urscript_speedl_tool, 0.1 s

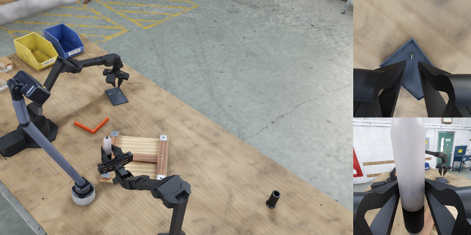R -190 1115 956, -56 -4 83, 83 1 56, 32. L -229 1295 1596, 1 100 0, 98 -1 -22, 20. Camera 1339, 7 69 72, 99 -10 0

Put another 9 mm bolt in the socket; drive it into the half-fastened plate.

speedl(in_tool([-0.016, -0.001, -0.008, 0.00, 0.00, 0.00]), a=5) # right
rq_move(172) # right
speedl(in_tool([-0.006, 0.000, 0.016, 0.00, 0.00, 0.00]), a=5) # left
rq_move(176) # left
